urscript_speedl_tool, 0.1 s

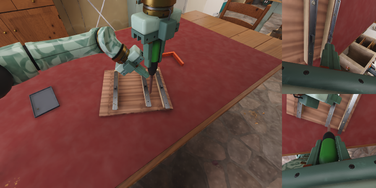R 35 208 302, 0 100 0, 79 0 61, 30. L 22 343 394, 69 72 3, 72 -69 4, 0. Base. Head -8 50. Camera 1203, 0 77 64, 100 0 0

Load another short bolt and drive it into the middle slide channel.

speedl(in_tool([0.000, 0.000, 0.017, 0.00, 0.00, 0.00]), a=5) # right
rq_move(208) # right
speedl(in_tool([-0.001, -0.020, 0.021, 0.00, 0.00, 0.00]), a=5) # left
rq_move(255) # left
set_base([0.000, 0.000, 0.00])
set_head([0.00, 0.00])
